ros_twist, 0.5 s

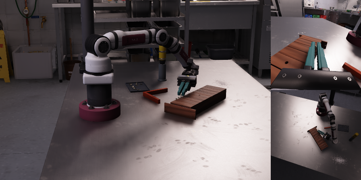R 346 53 67, -36 -92 -17, -93 37 0, 6. Camera 49 -1636 621, 6 95 -30, 100 -6 -1

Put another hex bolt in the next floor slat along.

twist: {linear: {x: 0.000, y: 0.000, z: -0.006}, angular: {x: 0.00, y: 0.00, z: 0.00}}
gripper: {position: 0.000}
